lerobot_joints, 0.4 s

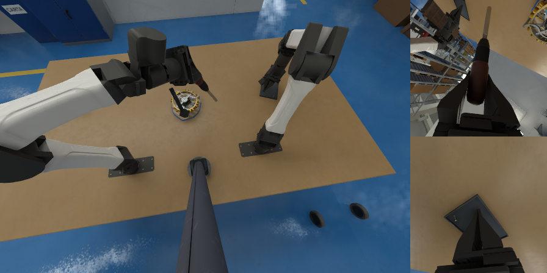R joints -23 25 96 59 90 25, 370 -415 24, -1 0 -100, 74 67 -1, 1. L joints 59 -18 114 18 102 33, 277 -33 260, 65 -66 -39, 50 75 -43, 34. Camera -103 -9 621, 38 -6 -92, -15 -99 0
{"right_j1.pos": -23.3, "right_j2.pos": 24.9, "right_j3.pos": 96.3, "right_j4.pos": 59.1, "right_j5.pos": 90.3, "right_j6.pos": 24.6, "right_grip.pos": 2, "left_j1.pos": 58.8, "left_j2.pos": -18.4, "left_j3.pos": 114.2, "left_j4.pos": 17.5, "left_j5.pos": 102.2, "left_j6.pos": 33.3, "left_grip.pos": 46}

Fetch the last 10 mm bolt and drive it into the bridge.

{"right_j1.pos": -26.1, "right_j2.pos": 22.3, "right_j3.pos": 99.8, "right_j4.pos": 58.1, "right_j5.pos": 90.3, "right_j6.pos": 48.5, "right_grip.pos": 0, "left_j1.pos": 58.8, "left_j2.pos": -18.4, "left_j3.pos": 114.2, "left_j4.pos": 17.5, "left_j5.pos": 102.2, "left_j6.pos": 33.3, "left_grip.pos": 32}
